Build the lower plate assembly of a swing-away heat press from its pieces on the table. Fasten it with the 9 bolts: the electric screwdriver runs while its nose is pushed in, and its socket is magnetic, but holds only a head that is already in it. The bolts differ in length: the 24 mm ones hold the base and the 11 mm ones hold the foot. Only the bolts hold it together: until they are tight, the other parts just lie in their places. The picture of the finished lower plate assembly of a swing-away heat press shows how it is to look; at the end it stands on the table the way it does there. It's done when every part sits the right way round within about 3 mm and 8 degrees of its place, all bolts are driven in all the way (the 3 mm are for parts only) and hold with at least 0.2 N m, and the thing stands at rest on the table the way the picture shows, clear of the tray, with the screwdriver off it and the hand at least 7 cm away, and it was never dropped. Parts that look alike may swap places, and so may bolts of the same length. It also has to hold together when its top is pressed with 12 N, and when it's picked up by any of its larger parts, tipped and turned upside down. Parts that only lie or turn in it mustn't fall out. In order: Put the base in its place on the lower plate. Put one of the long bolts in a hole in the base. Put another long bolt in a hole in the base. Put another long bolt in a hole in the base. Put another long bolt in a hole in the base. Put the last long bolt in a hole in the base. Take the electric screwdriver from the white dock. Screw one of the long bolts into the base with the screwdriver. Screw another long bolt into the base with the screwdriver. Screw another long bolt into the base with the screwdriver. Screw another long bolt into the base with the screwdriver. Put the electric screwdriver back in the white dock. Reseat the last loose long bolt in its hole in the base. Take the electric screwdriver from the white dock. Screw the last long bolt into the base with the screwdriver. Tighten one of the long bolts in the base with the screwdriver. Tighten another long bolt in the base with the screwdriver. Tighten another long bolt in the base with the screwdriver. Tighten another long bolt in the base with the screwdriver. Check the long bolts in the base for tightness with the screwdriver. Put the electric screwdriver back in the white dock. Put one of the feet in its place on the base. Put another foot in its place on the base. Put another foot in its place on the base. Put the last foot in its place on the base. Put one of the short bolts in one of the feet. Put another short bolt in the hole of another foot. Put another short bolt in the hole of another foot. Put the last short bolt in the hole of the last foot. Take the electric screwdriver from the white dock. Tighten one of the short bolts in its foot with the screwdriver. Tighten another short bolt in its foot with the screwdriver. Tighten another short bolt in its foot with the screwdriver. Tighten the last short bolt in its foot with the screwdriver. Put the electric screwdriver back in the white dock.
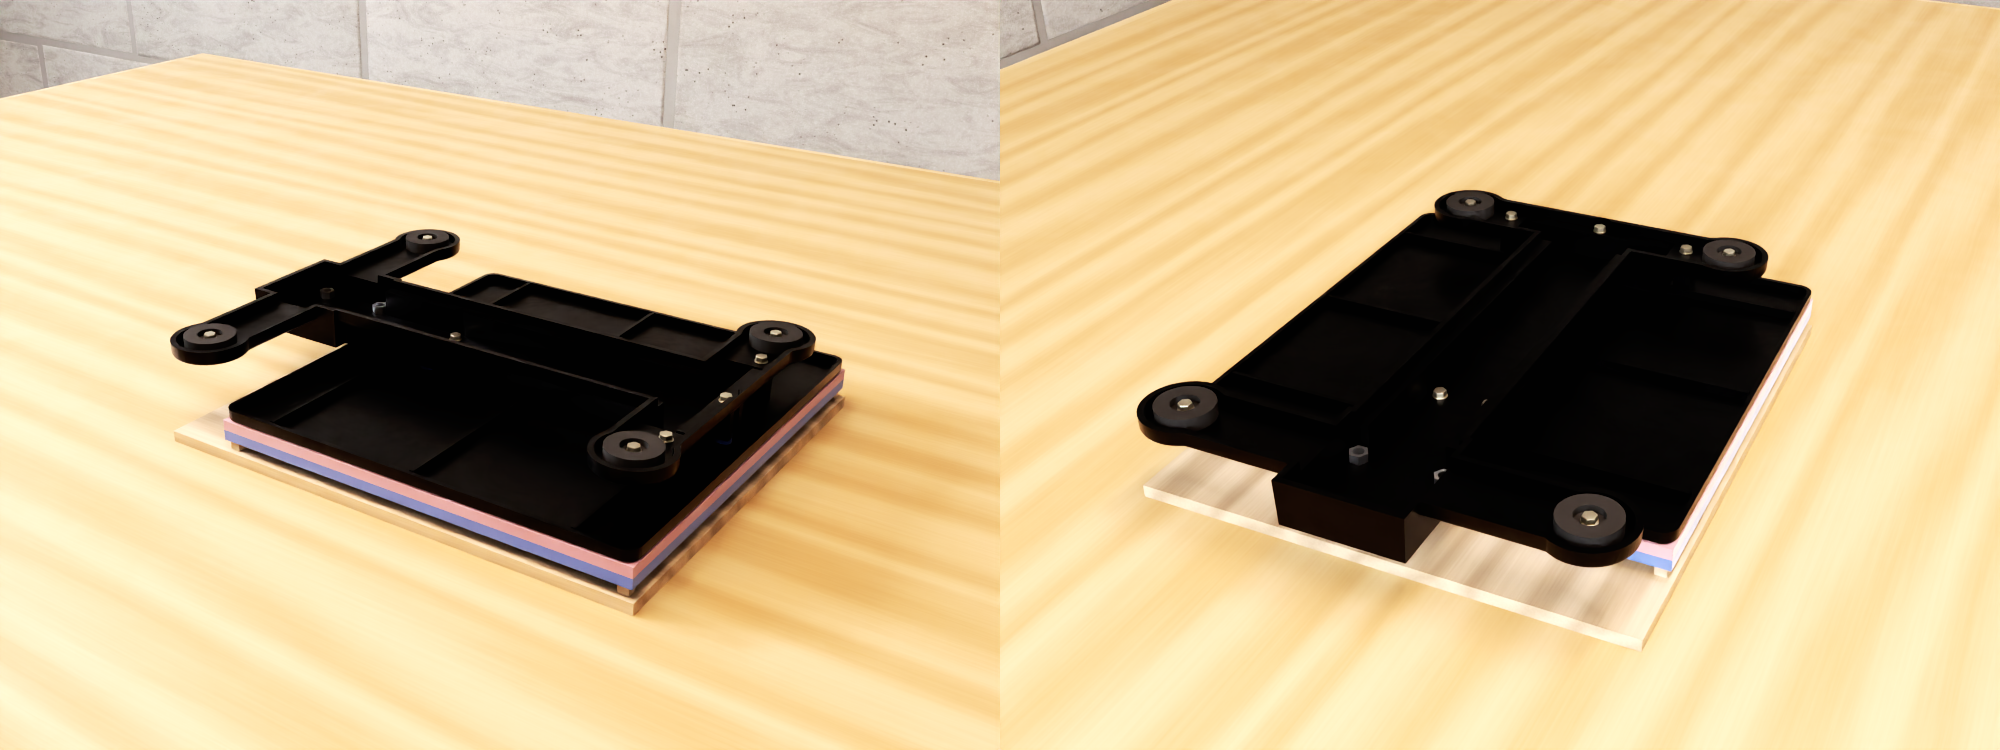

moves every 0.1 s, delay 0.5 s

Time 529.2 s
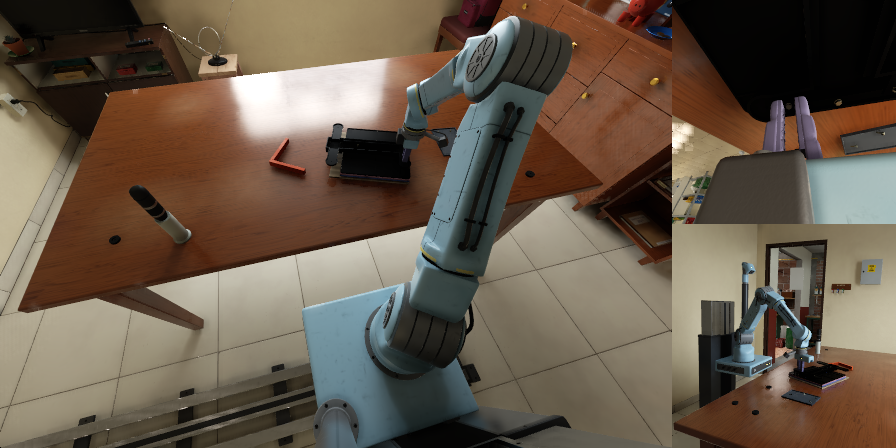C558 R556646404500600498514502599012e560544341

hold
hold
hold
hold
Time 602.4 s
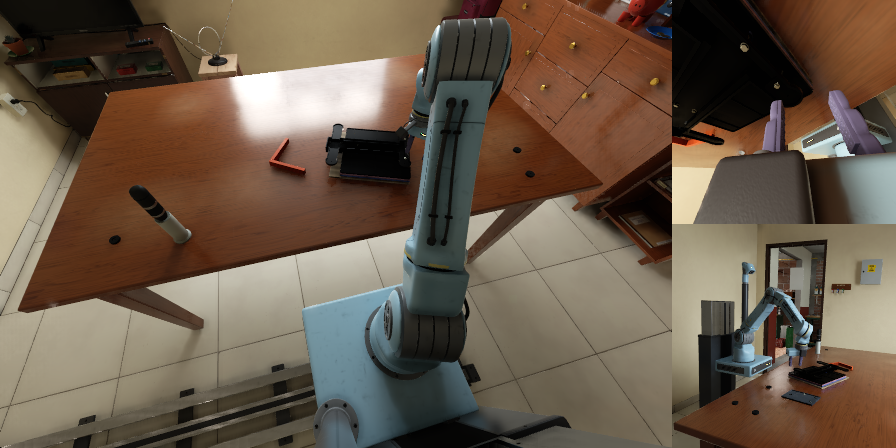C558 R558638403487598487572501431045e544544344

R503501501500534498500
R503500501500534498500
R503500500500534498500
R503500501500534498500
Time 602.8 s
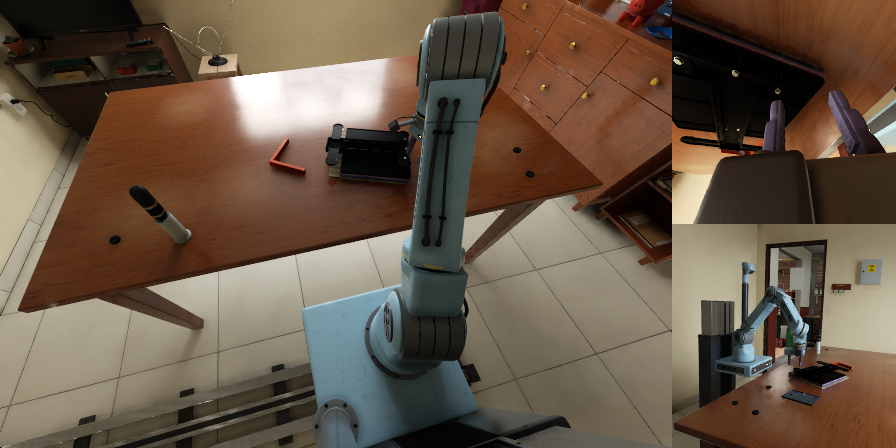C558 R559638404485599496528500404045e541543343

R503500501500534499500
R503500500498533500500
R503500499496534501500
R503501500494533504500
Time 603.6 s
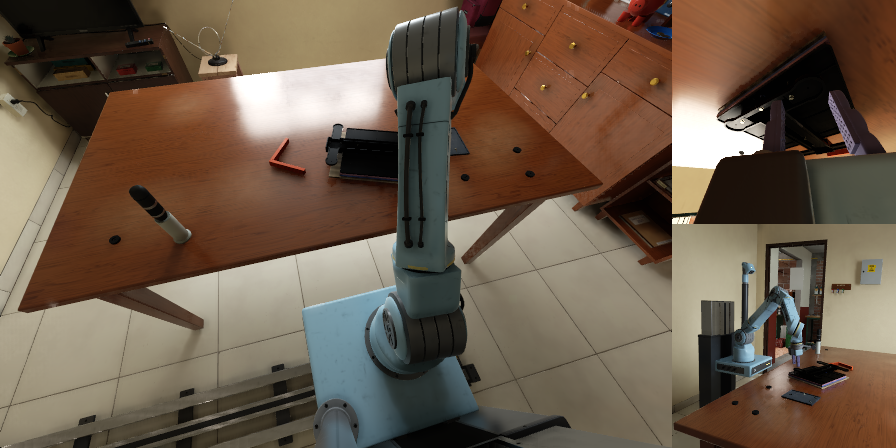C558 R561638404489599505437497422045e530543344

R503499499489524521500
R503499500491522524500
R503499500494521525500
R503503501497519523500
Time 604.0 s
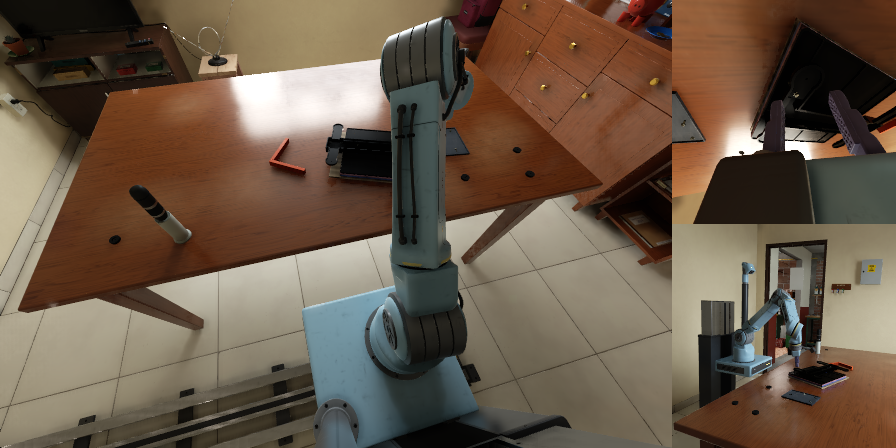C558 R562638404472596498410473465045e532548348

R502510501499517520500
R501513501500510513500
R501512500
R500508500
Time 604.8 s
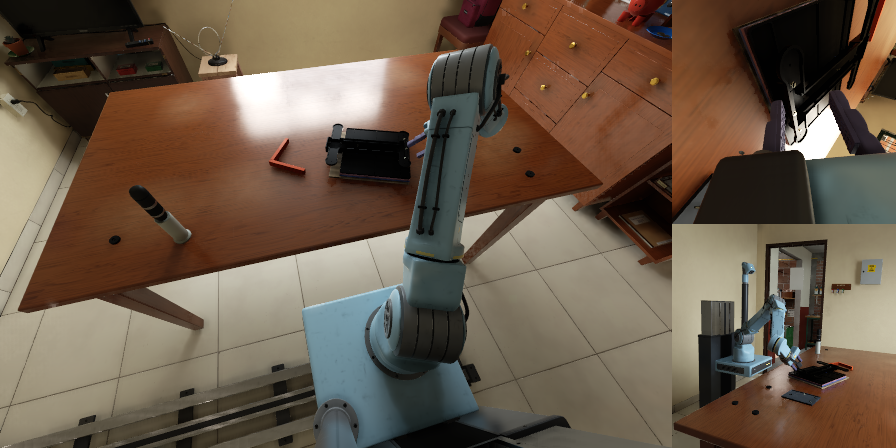C558 R564642404430570509430429509045e553557354

hold
hold
hold
hold
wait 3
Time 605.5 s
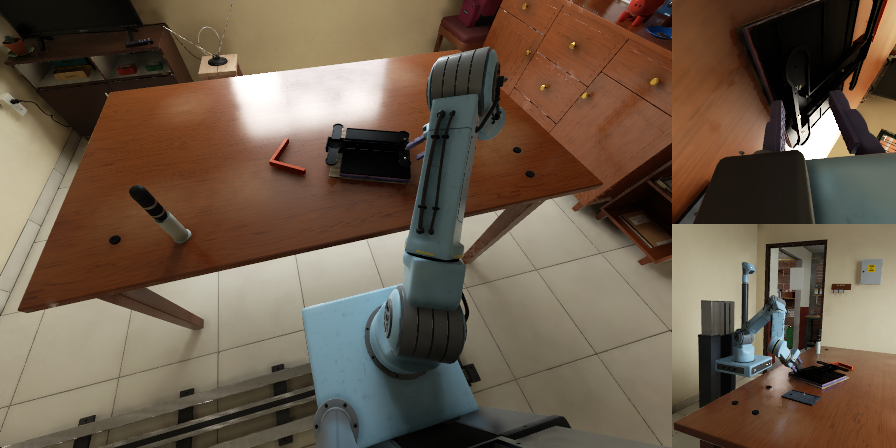C558 R564643404430571509430429508045e553558355

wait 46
R499501500
R498502500
R497503500
R497503500
R496503500
R496503500
R496504501
R497504501
R497503501
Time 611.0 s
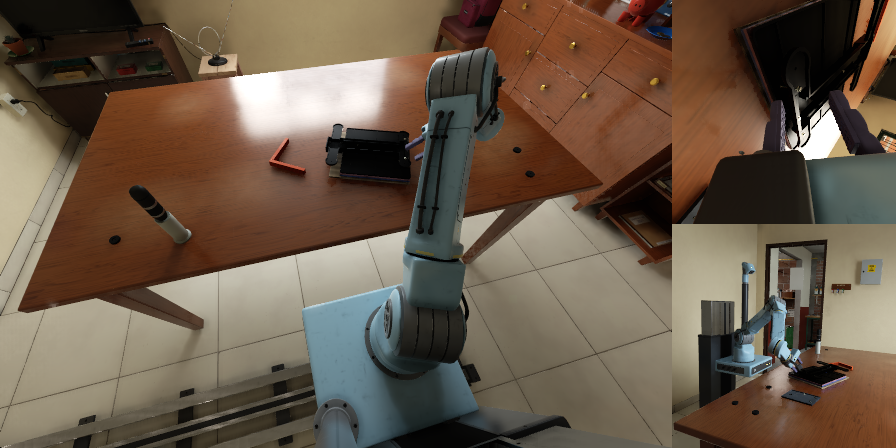C558 R563644404430571509430429508045e552558355

R497502500
R497503500
R497503500
R498502500
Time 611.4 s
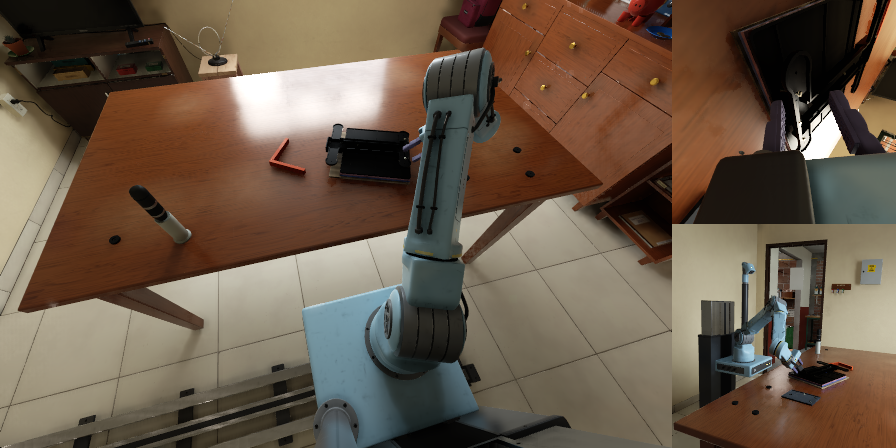C558 R561645405430571509430429509045e551559356

R498502500
R498502500
R498502500
R498502500
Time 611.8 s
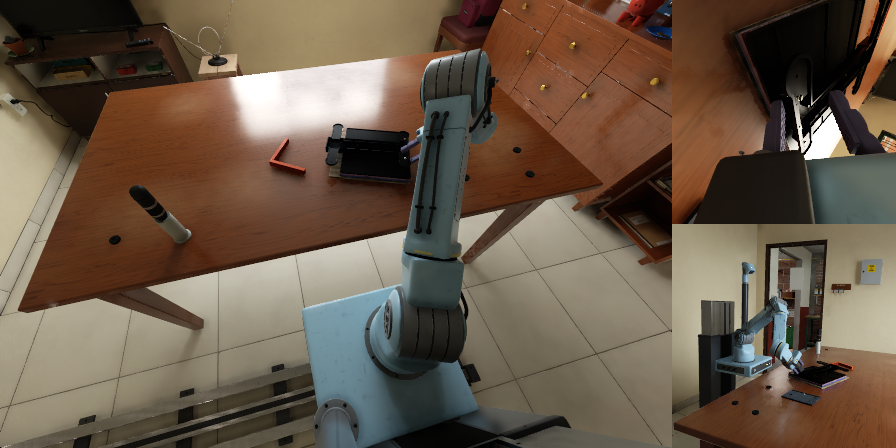C558 R560646405430571509430429508045e550559356

R498502501
R498502501
R499501500
hold
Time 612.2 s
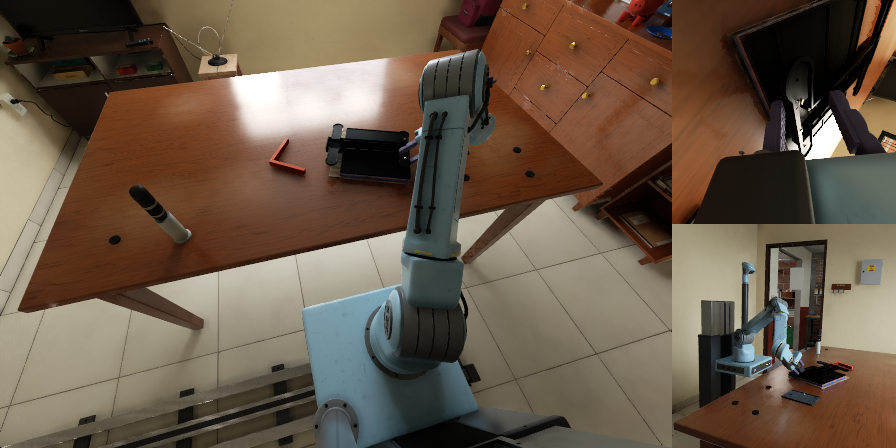C558 R559647405430571509430429508045e550560356

hold
hold
hold
hold
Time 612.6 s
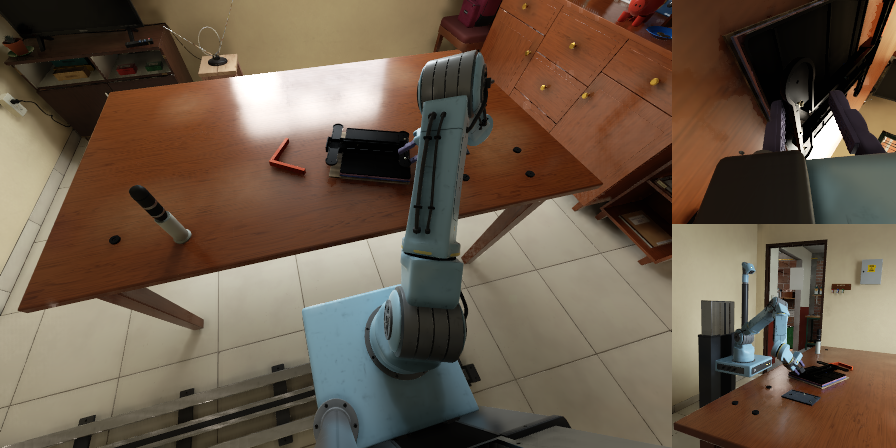C558 R558648405430571509430429508045e549560357

hold
hold
hold
hold
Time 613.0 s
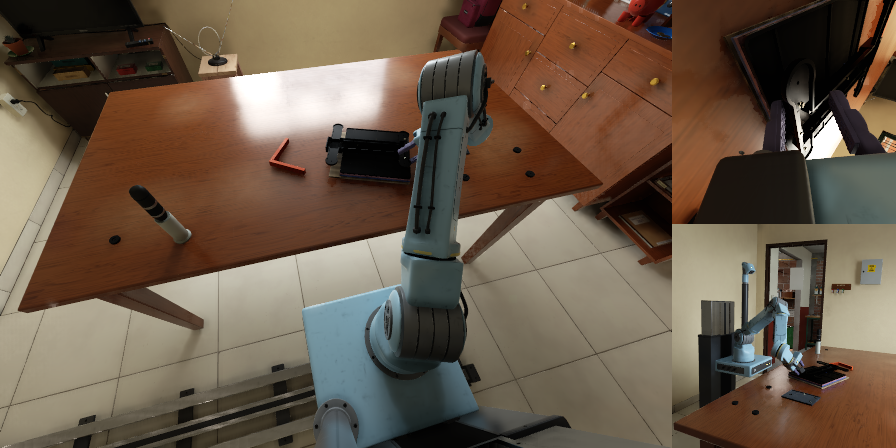C558 R558648405430571509430429508045e549560357

hold
hold
hold
hold
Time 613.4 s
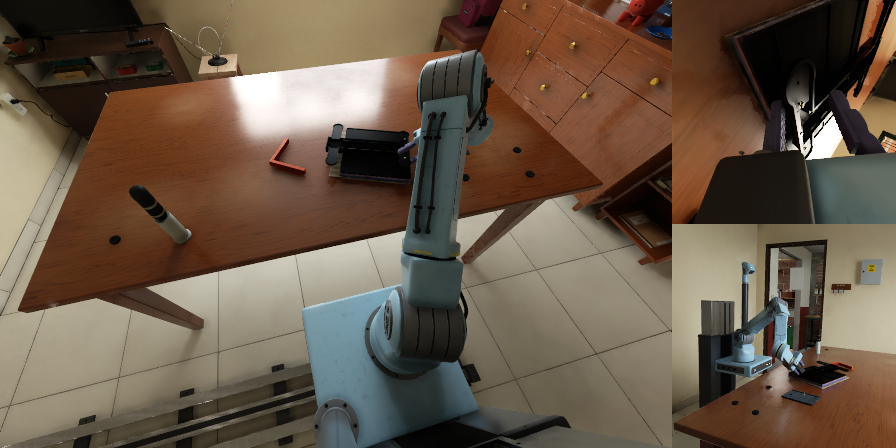C558 R558648405430571509430429508045e549560357

hold
hold
hold
hold
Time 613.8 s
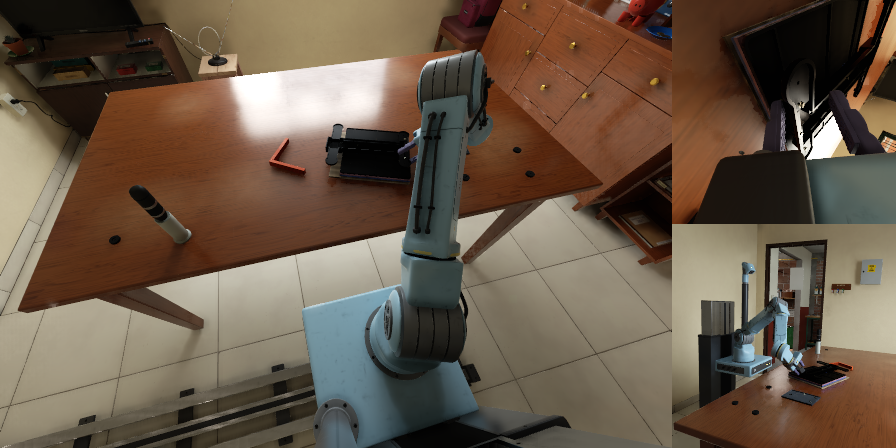C558 R558648405430571509430429508045e549560357

hold
hold
hold
hold
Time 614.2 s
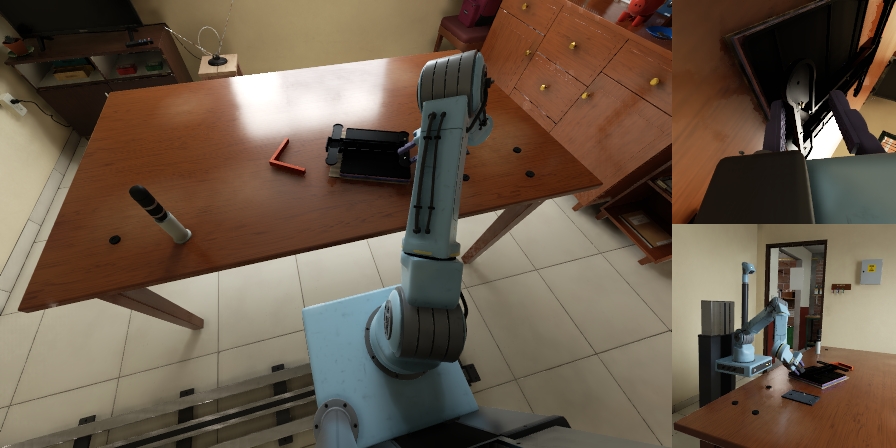C558 R558648405430571509430429508045e549560357

hold
hold
hold
hold
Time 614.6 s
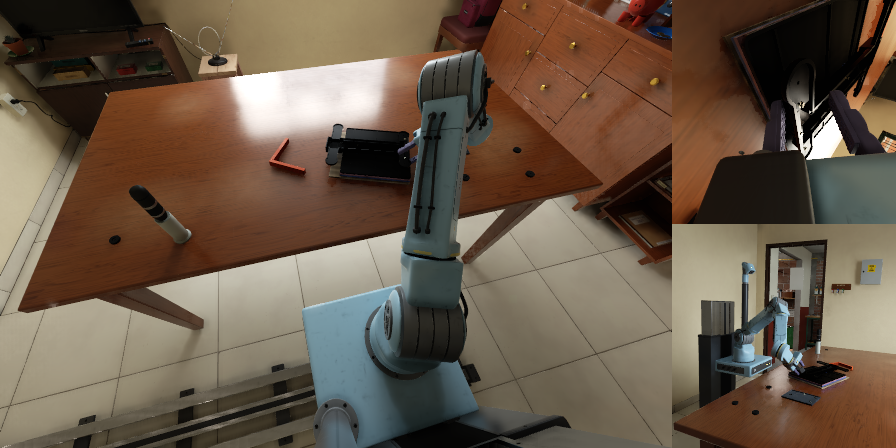C558 R558648405430571509430429508045e549560357

hold
hold
hold
hold
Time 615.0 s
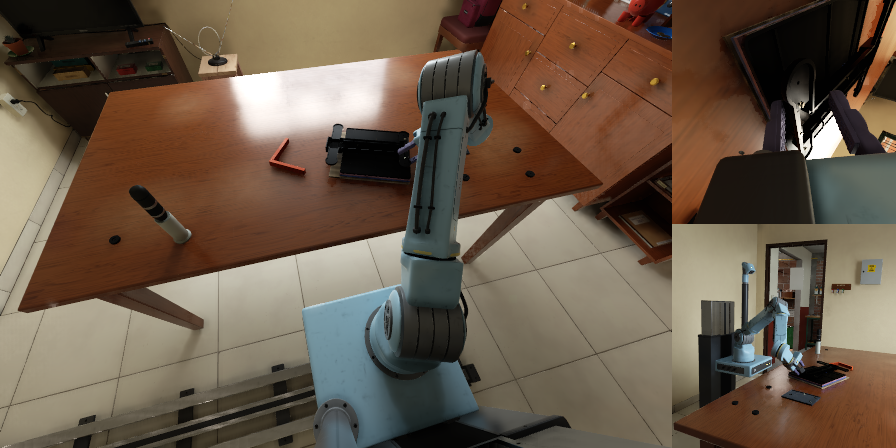C558 R558648405430571509430429508045e549560357

hold
hold
hold
hold
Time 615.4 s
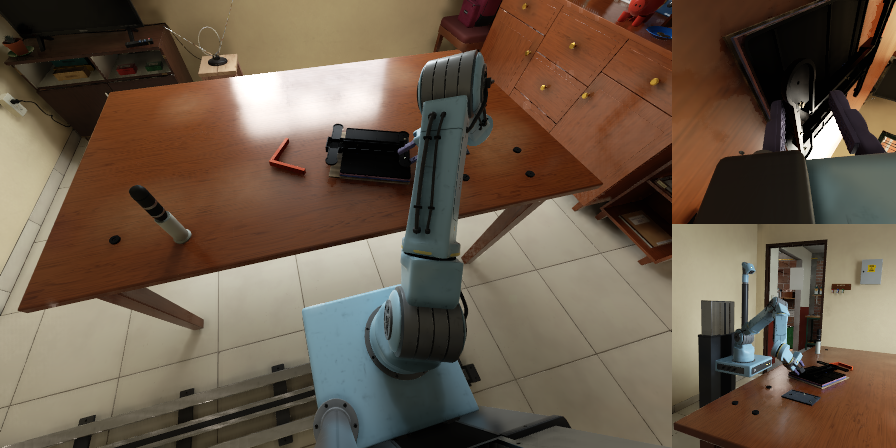C558 R558648405430571509430429508045e549560357

hold
hold
hold
hold
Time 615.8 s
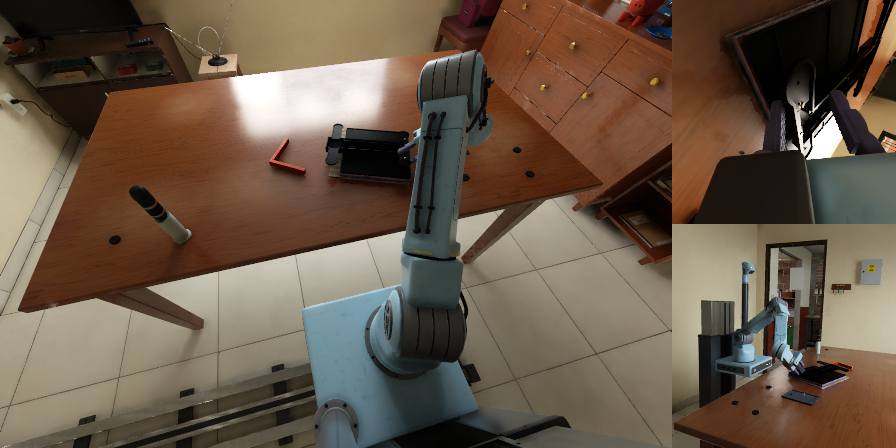C558 R558648405430571509430429508045e549560357

hold
hold
hold
hold
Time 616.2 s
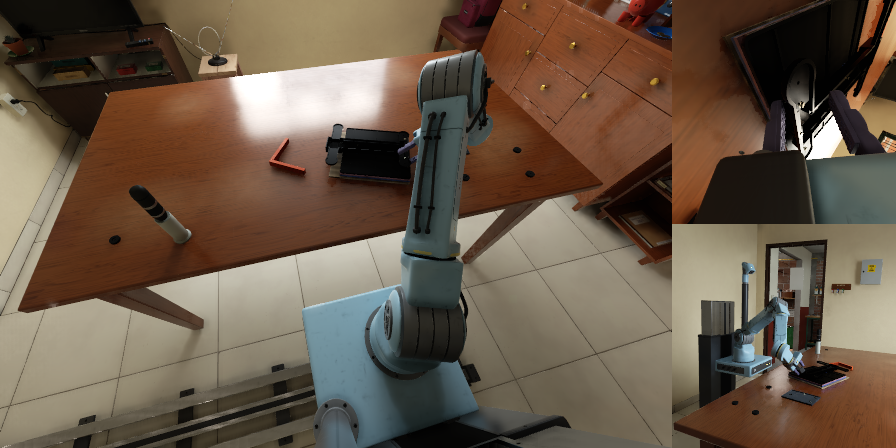C558 R558648405430571509430429508045e549560357

hold
hold
hold
hold
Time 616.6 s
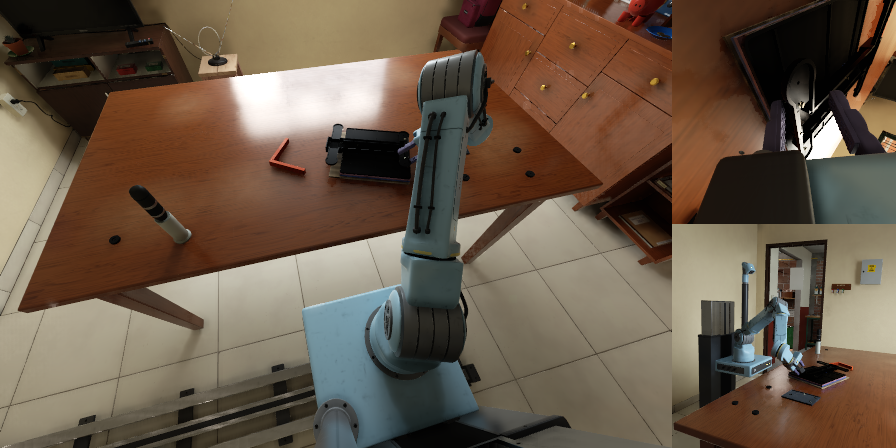C558 R558648405430571509430429508045e549560357

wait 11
R500501500
R499501500
R499501500
hold
R498501500
R498502500
hold
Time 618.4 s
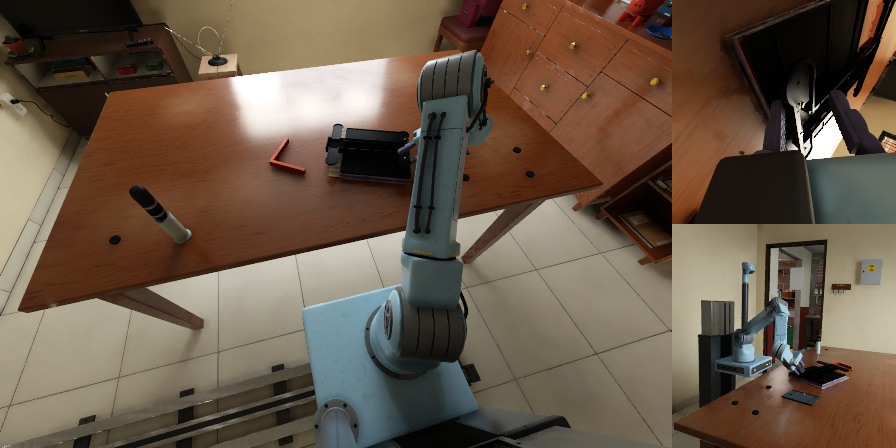C558 R558648405430571509430429508045e549560357

hold
hold
hold
hold
